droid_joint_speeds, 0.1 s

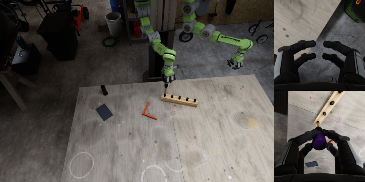R joints -15 30 62 19 53 -138 48, 622 -51 269, 4 1 -100, 94 34 4, 6, tips 20 -11 145, 18 11 146, -18 10 145, -18 -12 145. L joints 50 10 68 18 40 -119 21, 409 588 137, -1 0 -100, -86 -51 1, 16, tips 18 16 131, 18 -16 131, -18 -16 131, -18 16 131. Torso joints 729. Base. Camera 1436 -253 1286, -59 -3 -81, 4 100 -7

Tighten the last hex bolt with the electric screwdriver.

[0.00, 0.00, 0.00, 0.00, 0.00, 0.00, 0.00, 1.00, 0.000, 0.000, 0.000, 0.000, 0.000, 0.000, 0.000, 0.000, 0.000, 0.000, 0.000, 0.000, 0.00, 0.00, 0.00, 0.00, 0.00, 0.00, 0.00, 0.87, 0.000, 0.000, 0.000, 0.000, 0.000, 0.000, 0.000, 0.000, 0.000, 0.000, 0.000, 0.000, 0.000, 0.000, 0.000, 0.00]
